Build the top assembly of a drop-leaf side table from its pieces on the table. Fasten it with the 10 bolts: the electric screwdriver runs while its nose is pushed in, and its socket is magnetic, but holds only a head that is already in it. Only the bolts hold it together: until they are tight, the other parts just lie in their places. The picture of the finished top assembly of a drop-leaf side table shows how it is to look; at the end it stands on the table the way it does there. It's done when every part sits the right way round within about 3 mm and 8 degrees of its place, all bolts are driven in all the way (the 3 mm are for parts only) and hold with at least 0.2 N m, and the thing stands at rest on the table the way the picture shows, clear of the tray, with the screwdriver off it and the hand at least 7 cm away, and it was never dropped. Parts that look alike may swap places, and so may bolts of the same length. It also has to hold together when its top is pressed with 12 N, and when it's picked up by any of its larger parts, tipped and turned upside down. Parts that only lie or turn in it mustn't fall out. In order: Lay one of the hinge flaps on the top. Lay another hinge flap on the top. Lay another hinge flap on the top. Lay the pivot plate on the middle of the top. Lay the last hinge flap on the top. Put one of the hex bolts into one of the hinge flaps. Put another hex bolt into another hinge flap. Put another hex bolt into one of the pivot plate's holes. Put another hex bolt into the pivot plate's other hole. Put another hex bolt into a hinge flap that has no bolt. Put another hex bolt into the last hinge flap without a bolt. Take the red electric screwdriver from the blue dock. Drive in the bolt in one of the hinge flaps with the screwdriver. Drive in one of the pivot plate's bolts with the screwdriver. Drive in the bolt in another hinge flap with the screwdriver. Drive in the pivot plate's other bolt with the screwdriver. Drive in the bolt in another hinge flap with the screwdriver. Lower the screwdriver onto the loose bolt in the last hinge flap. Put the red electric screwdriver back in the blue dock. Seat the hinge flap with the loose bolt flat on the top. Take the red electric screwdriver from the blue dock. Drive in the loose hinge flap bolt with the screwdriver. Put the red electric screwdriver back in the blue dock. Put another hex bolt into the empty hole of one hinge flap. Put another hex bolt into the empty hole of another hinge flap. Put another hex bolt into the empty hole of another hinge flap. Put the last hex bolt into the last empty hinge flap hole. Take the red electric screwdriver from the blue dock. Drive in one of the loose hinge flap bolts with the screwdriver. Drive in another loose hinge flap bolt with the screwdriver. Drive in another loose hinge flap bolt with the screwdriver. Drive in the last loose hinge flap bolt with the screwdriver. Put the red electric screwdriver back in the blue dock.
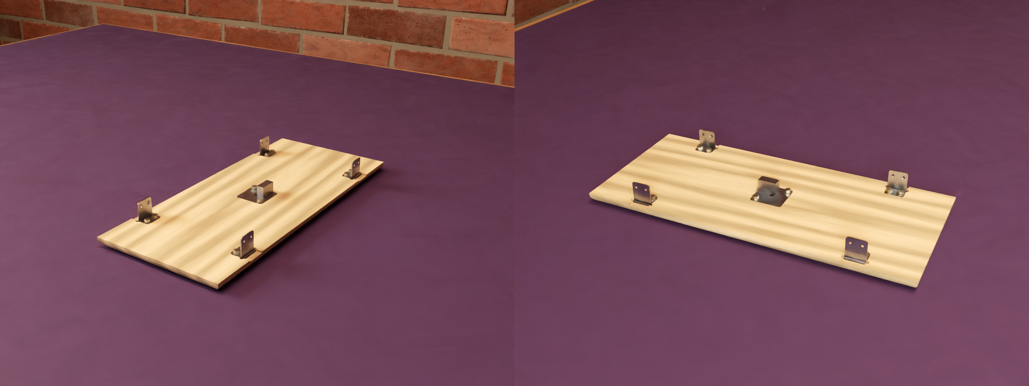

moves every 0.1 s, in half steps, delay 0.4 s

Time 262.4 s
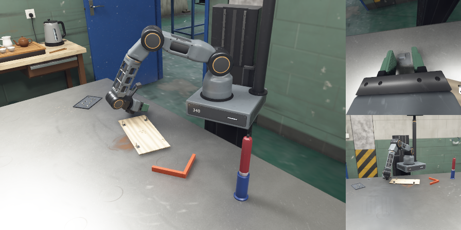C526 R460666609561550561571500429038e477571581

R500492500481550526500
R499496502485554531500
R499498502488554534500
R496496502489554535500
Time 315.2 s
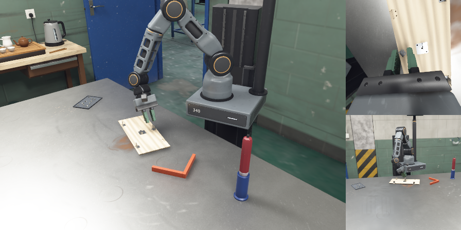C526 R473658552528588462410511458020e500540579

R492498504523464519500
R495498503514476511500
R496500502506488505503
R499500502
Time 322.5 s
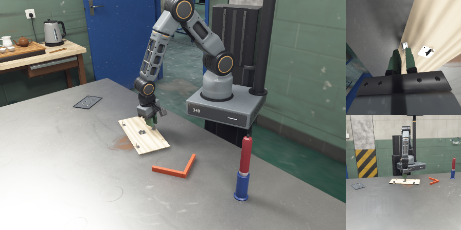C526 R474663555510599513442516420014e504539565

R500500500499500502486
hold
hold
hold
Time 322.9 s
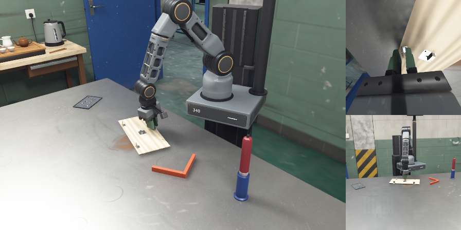C526 R474665555510599513442516420014e503540565

hold
hold
hold
hold
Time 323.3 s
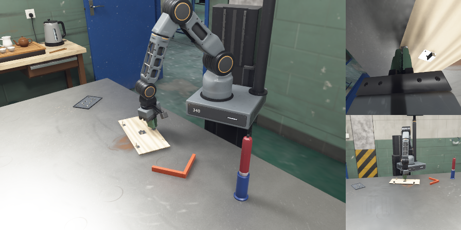C526 R474665555509599513441516420000e504540565

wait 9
R500496500
R501488498500502500500
R507480485503510500500
R517476454506530502500
R524478429509546505500
R529480420509554505500
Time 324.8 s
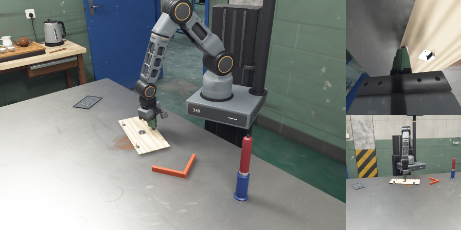C526 R474665555509599513442516420000e504540565

R529484430510550503500
R519488451507536501500
R513494472503522500500
R505498488
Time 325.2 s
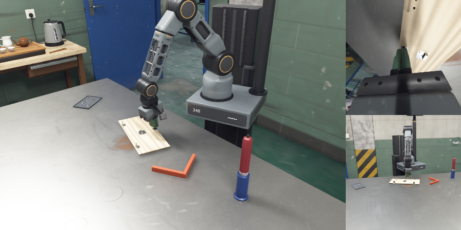C526 R479660544510598515423517438000e510538560

R500498497500502500500
R500500500
hold
hold
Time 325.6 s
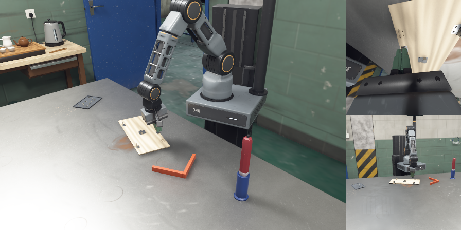C526 R482657535513598517411519459000e512538556

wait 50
R504502498
R509508495
R516516490
R517524488
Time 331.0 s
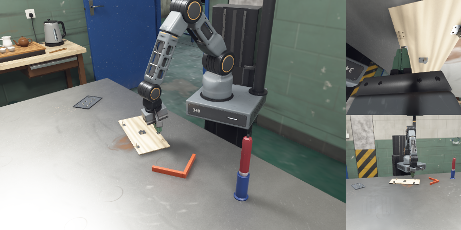C526 R482657535513598517411519459000e512538556

R512528492
R505526497
R501518498
R500510500
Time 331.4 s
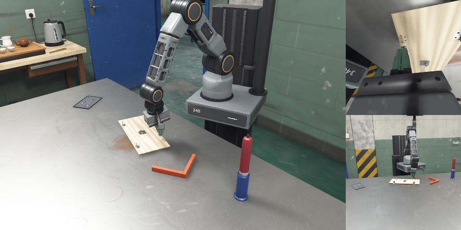C526 R485661533513598517411519459000e512539554

R500504500
hold
hold
hold
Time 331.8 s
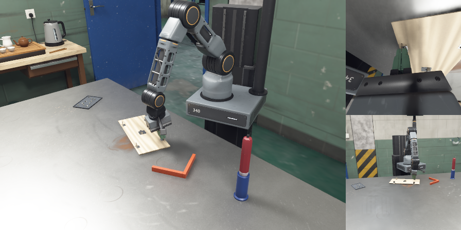C526 R486665533513598517411519459000e510542552

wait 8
R502502501
hold
hold
R500504500
R498504499
R498504496
R498504493
R499504492
R501504493
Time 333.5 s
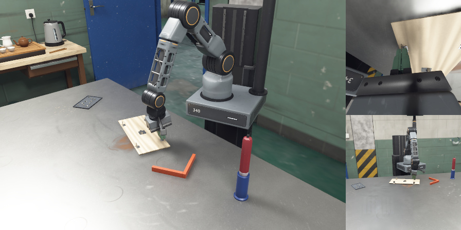C526 R486665533513598517411519459000e510542552

R502504491
R502504494495500503500
R501506496488502505500
R501506496484502507500
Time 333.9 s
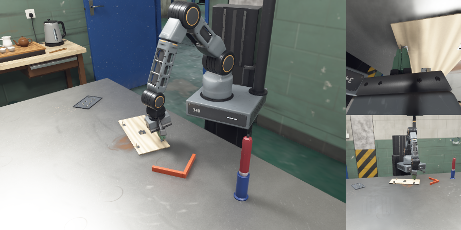C526 R486665532513598517411519459000e510542551

R501506496484500510500
R499506494485500509500
R500506497489500507500
R498506496493500505500
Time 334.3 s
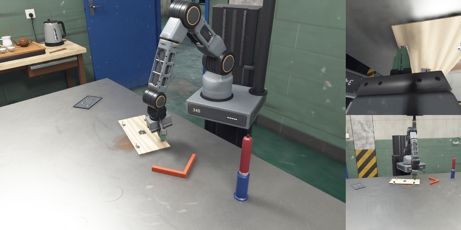C526 R486665532510599512410514459000e511541552

R498504496495500503514
R498504496496500502511
R498504496499500502500
hold
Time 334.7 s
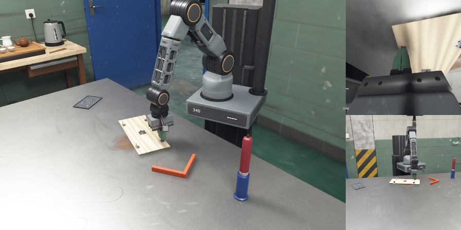C526 R487666531504600503409505458000e511539554

hold
hold
hold
hold
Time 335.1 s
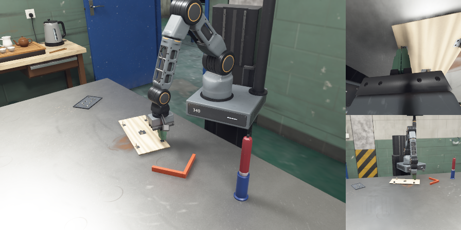C526 R487666531503600502409503458004e512539554

hold
hold
hold
hold
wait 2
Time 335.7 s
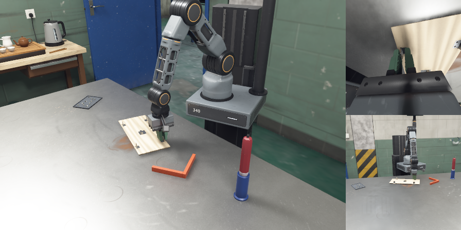C526 R486666531503600501409503458011e511539554

R498496499
R498490499
R500478500500500503500
R500468503499500504500
R495466512
R489472522499500502500
R488480524
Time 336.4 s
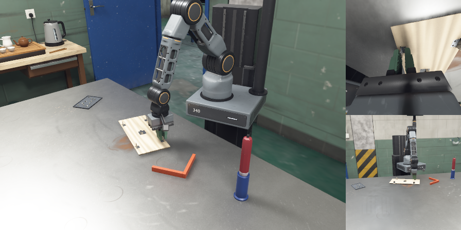C526 R486664531502600501409503458011e513538555

R492488519
hold
R499498504
R500500500
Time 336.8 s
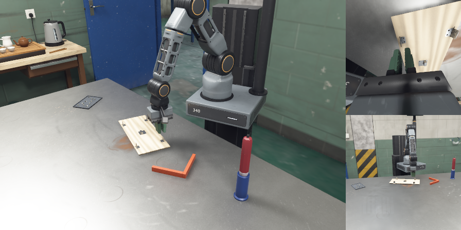C526 R485658534500600500409500458011e516534560

hold
hold
hold
hold
hold
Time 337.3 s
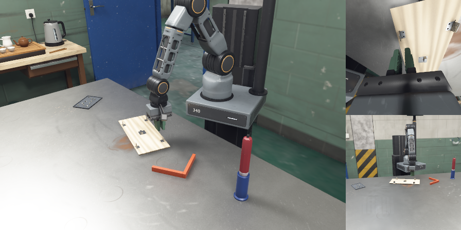C526 R484657536500600500409501458011e516533561

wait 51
R500494500
R500486500
R493474496500492500500
R479464491500480500503
R463466485500464500500
R448476481500448500500
R440486479500438500500
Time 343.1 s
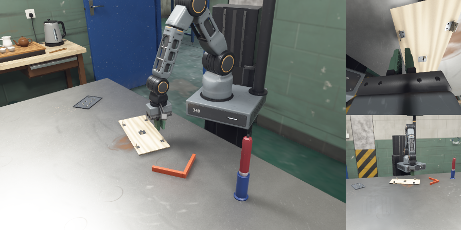C526 R484656536500600500409501458011e517533562

R438490478500436500496
R438490475500436500500
R439490473499436502500
R438490475499436502506
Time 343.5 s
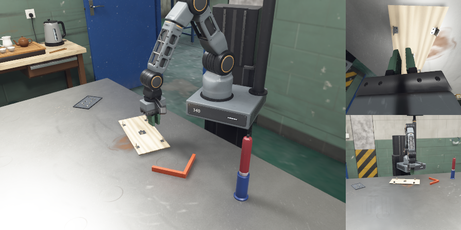C526 R477649533500600500423501436014e517532563

R438488478500436500500
R438486478500436500500
R438486478499436502500
R441488480499440502500
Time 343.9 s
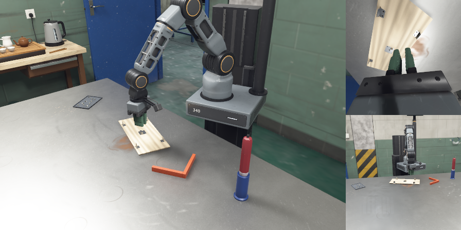C526 R461646527500600500467500405010e510537560

R447492482502446501500
R457494486502458501500
R474496491499472502500
R485496496499486502500
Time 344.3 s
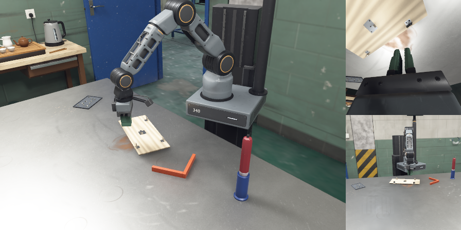C526 R448644522500600500514500401010e503543558

R496498499500496500500
hold
R500500500
hold
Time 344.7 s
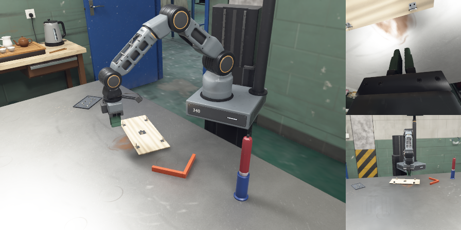C526 R440642520500600500541500409010e500547557

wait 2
B499500498
R498500506 B497500493
R490500515500502500500 B495500484
R483500525500506500500 B492500475
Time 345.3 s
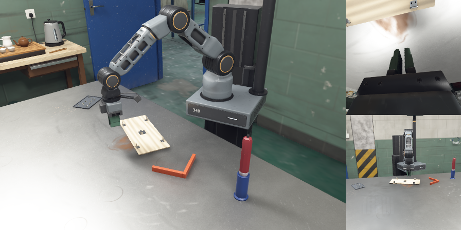C526 R439642520500600500541500409010e500547557

R481500531500508500500 B489500467
R483500532500508500500 B486501460
R484498533500506500500 B483501452
R484500530500506500500 B481501446
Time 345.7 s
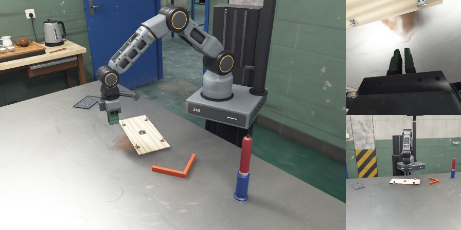C526 R435642529500600500536500407010e499547562

R488500530500506500500 B479501440
R492500527500506500500 B477501435
R493500528500506500500 B475502430
R494498524500506500500 B474502426
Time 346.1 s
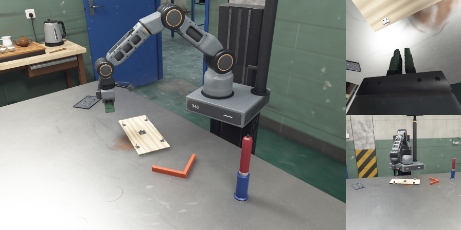C526 R428642560500600500518500402010e496547580

R496500522 B473502423
R499500516499502502500 B472502421
R499500512500502502500 B471502419
R500500512500504500500 B470502416
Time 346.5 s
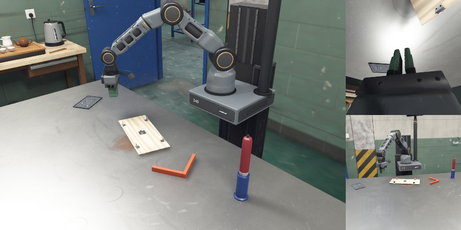C526 R427642603501600500492500400010e499547604

R501500510 B470502416
R502500506 B471503417
R502498500 B472502419
R500500494 B472502423
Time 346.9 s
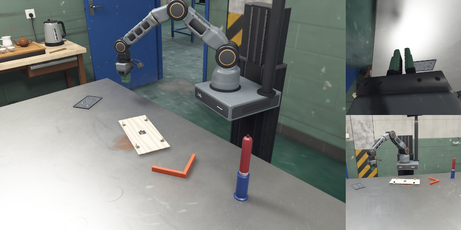C526 R439642647500600500466500406010e509548630

R496500486500498500500 B473502426
R495500487500496500500 B475502428
R493500487 B477502434
R490500482500496500500 B478502439
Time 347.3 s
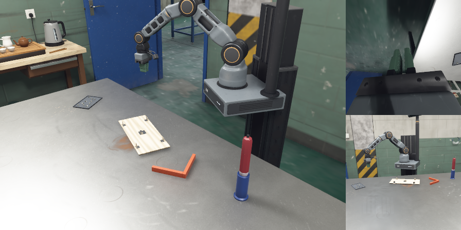C526 R458642681500600500446500416010e520548647

R488500479500496500500 B480502445
R484500477500494500500 B483501452
R482500475502494499500 B485501459
R482500473500494500500 B488501466
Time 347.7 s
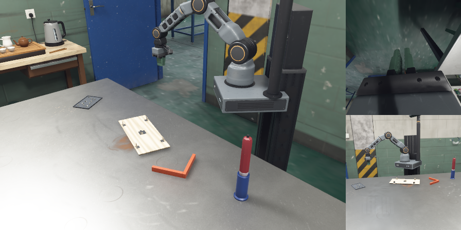C526 R485642708500600500430500429010e541547664

R481500474500494500500 B491501473
R478500474500494500500 B494501481
R476500472500494500500 B496501490
R478500472500492500500 B501501496
